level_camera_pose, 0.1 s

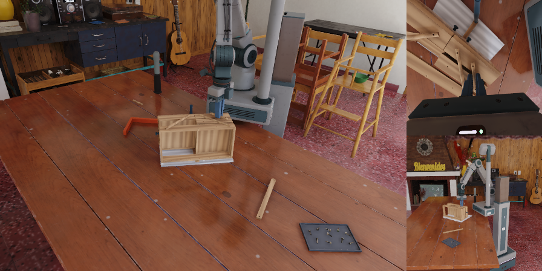R 84 509 1005, 0 100 0, 58 0 81, 6. Base. Camera 679, 2 52 85, 100 -4 0
R521627501500600500558500581006 B500500500

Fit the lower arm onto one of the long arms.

R521629501500600500558500581000
